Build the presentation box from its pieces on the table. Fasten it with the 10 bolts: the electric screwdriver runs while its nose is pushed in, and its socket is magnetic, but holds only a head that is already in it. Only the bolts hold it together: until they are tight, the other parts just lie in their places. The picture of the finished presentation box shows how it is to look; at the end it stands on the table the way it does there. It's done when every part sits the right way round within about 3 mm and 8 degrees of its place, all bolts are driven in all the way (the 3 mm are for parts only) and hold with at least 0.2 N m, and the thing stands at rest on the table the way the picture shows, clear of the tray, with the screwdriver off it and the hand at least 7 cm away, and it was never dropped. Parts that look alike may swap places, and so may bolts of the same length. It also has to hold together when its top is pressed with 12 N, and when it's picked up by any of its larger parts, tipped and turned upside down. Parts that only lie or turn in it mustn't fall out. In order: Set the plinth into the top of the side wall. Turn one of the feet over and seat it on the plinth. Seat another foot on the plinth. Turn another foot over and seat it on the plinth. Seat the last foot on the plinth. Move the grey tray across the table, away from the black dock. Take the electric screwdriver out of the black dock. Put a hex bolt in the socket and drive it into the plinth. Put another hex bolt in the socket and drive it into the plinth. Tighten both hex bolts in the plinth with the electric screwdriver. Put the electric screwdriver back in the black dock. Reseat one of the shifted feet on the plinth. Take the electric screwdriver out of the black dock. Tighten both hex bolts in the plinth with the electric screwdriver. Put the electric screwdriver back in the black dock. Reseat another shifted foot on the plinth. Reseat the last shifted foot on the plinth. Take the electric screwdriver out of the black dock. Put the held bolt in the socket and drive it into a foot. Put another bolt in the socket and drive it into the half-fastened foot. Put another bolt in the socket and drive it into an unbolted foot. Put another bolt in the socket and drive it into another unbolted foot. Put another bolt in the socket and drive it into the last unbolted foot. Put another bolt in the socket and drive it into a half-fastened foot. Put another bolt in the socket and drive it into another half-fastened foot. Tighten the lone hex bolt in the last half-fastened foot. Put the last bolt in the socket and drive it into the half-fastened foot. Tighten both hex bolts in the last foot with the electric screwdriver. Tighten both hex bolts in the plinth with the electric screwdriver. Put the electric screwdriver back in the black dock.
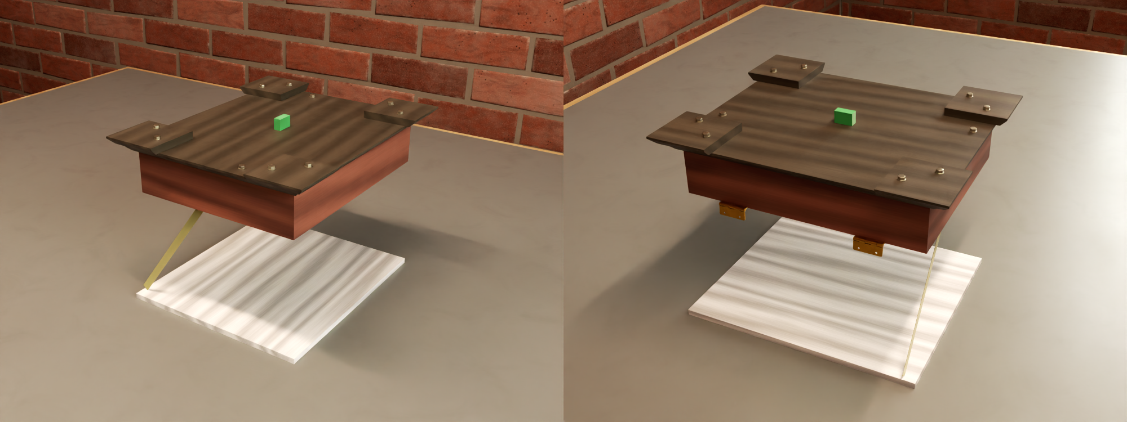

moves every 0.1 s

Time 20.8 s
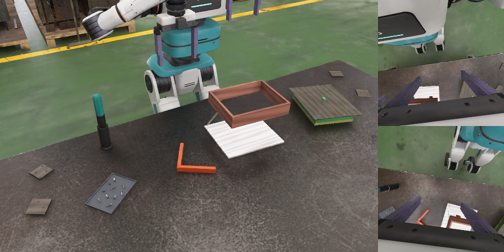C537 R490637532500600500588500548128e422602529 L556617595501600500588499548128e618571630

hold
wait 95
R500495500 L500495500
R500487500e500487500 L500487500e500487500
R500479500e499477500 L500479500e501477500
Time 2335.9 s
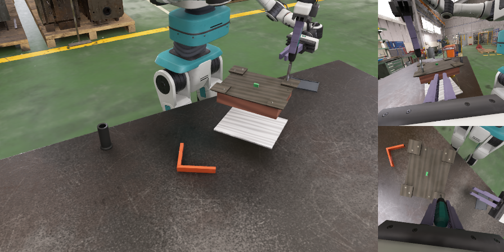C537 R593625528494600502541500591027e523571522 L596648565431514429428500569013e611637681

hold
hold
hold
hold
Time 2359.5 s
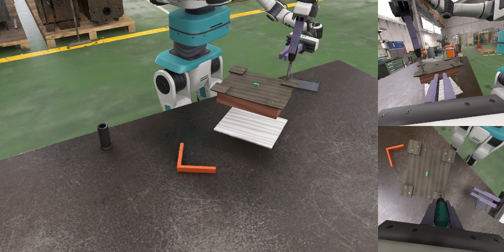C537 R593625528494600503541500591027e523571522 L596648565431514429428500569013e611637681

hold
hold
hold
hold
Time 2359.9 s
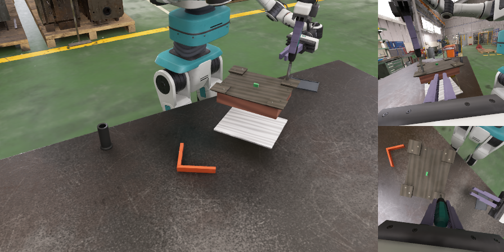C537 R593625528494600503541500591027e523571522 L596648565431514429428500569013e611637681

hold
hold
hold
R500500500
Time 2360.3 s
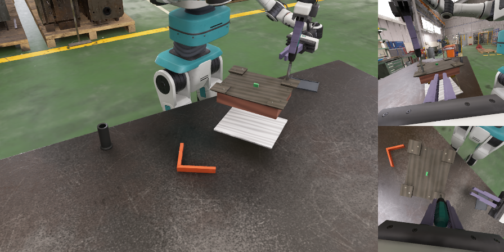C537 R593625528494600503541500591027e523571522 L596648565431514429428500569013e611637681

hold
hold
hold
hold
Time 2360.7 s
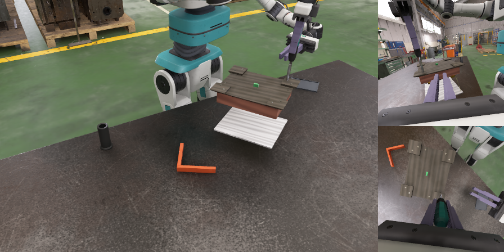C537 R593625528494600503541500591027e523571522 L596648565431514429428500569013e611637681

hold
hold
hold
hold
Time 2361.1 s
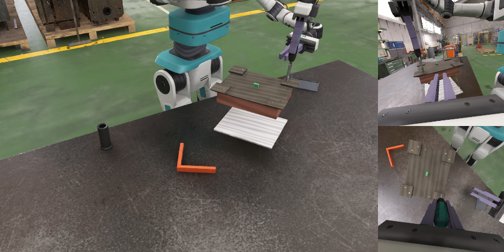C537 R593625528494600503541500591027e523571522 L596648565431514429428500569013e611637681

hold
hold
hold
hold
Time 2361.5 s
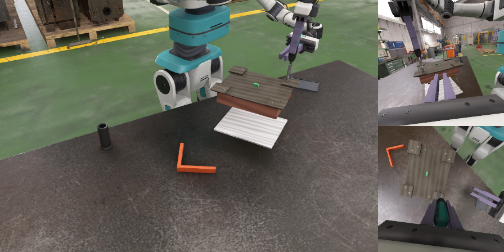C537 R593625528494600503541500591027e523571522 L596648565431514429428500569013e611637681

R500500500500510500500
R500500500500530500500
R500500500500544500500
R500500500500549500500e493496495
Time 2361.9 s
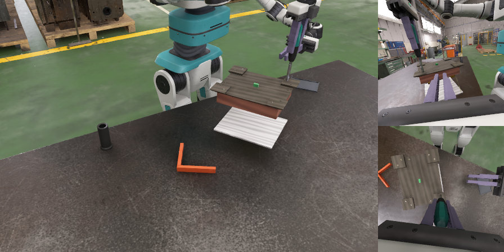C537 R593625528496600505579500561027e522571521 L596648565431514429428500569013e611637681

R500500500500550500500
R500499500501551500500
R500499500500551500500
R500499500500550500500
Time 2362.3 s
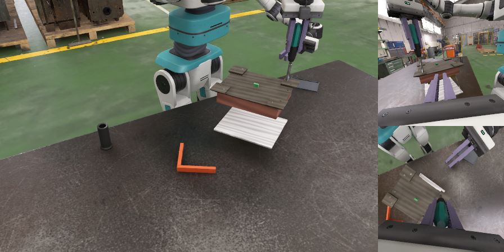C537 R593625528501600506599500488027e519570519 L596648565431514429428500569013e611637681

R500499500500550500500
R500499500500551500500
R499500500500551500500
R500500500500550500500e493493498
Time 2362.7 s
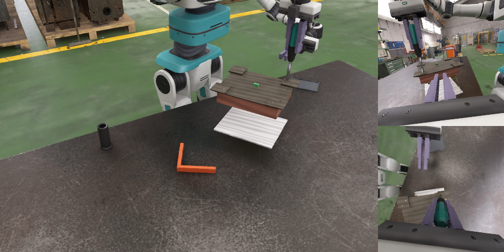C537 R593625528505600504562500422027e516568517 L596648565431514429428500569013e611637681

R500500500500550500500
R500500500500550500500
R500500500500550500500
R499500500500551500500
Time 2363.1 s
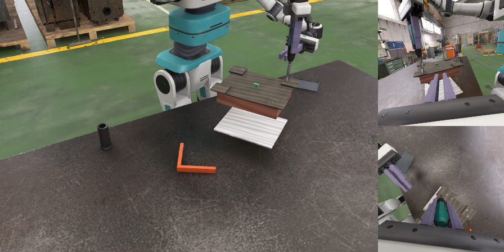C537 R593625528507600499491500400027e515565517 L596648565431514429428500569013e611637681

R499500500500551500500
R500500499500550500500
R500500500500550501500e505491508
R500499500500551501500
